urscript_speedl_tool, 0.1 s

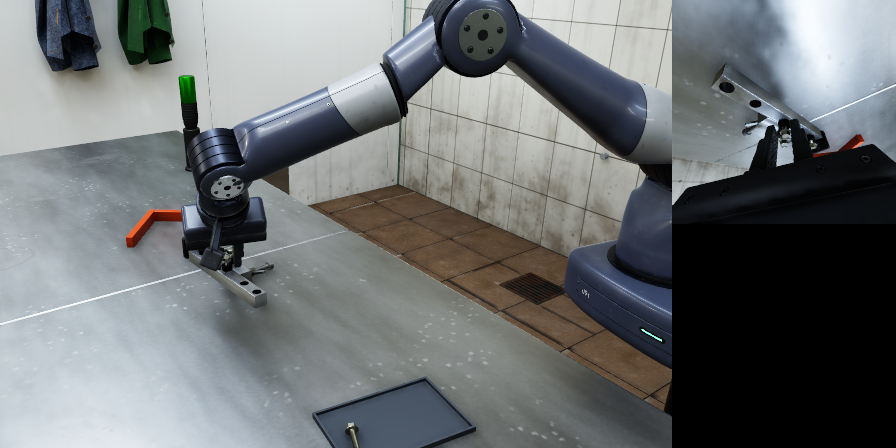R -166 413 839, -11 84 53, -97 3 -25, 20. Base. Camera 1218, 0 39 92, 100 0 0

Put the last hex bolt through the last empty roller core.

speedl(in_tool([-0.025, -0.003, -0.045, 0.00, 0.00, 0.00]), a=5)
rq_move(210)
set_base([0.000, 0.000, 0.00])
